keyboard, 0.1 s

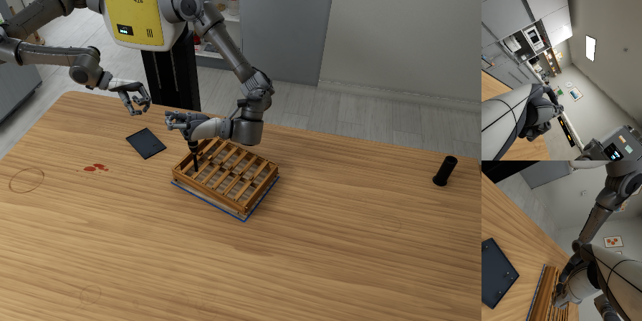R -349 878 1055, 44 75 -50, 78 -4 62, 0, tips 18 41 122, 19 61 124, 7 47 80, -11 43 72. L -202 723 880, -80 -17 57, 56 11 82, 0, tips 25 -82 121, 25 -85 102, 5 -35 63, -13 -33 58. Base. Camera 1816, -1 73 68, 100 1 0

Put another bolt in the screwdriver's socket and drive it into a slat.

R> f4 i1 q3 j1 L> d3 f7 s4 q1
